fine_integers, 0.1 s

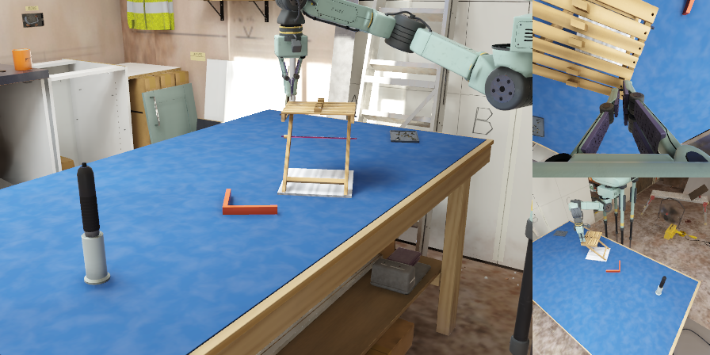R 775 187 245, 1 -2 -100, 71 70 -1, 5. Base. Camera -122 1554 529, 56 -77 -32, -81 -58 -1
77511,18745,24478,12103,28806,-219,476,0,0,0

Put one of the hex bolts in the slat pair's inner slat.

78342,18964,24479,10807,29231,-279,0,7,12,0
